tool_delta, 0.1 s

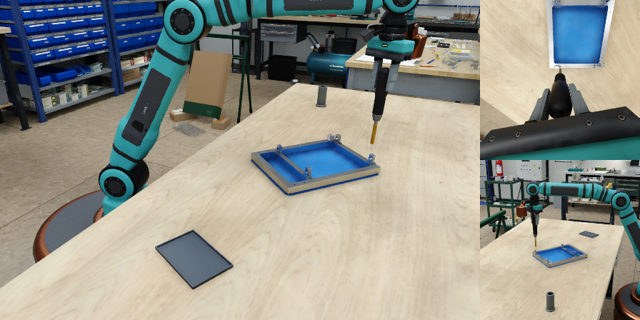R 391 260 994, -1 100 -1, -59 0 81, 35. Base. Camera 518, 0 44 90, 100 0 0

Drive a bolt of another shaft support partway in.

R500500508500500500465 B500500500
